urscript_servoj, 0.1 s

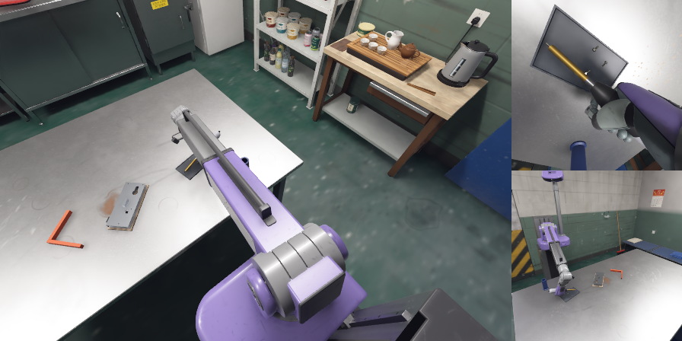R joints 7 75 262 -20 -96 -7, 648 -135 44, -86 -21 -46, 50 -19 -85, 0, tips 36 66 101, 19 31 73, 6 29 74, -8 26 69, -20 27 70. Torso joints 685. Base. Head -38 55. Camera 14 126 894, 45 -35 -82, -61 -79 0
servoj([0.1177, 1.3125, 0.262, -0.3450, -1.6797, -0.1265])
rq_move(255)
set_thumb([0.036, 0.066, 0.101])
set_index([0.019, 0.031, 0.073])
set_middle([0.006, 0.029, 0.074])
set_ring([-0.008, 0.026, 0.069])
set_little([-0.020, 0.027, 0.070])
set_torso([0.685])
set_base([0.000, 0.000, 0.0000])
set_head([-0.6617, 0.9603])

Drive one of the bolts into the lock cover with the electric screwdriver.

servoj([0.1183, 1.3160, 0.261, -0.3440, -1.6774, -0.1265])
set_thumb([0.034, 0.069, 0.100])
set_index([0.020, 0.030, 0.063])
set_middle([0.006, 0.028, 0.074])
set_ring([-0.009, 0.028, 0.052])
set_little([-0.018, 0.027, 0.049])
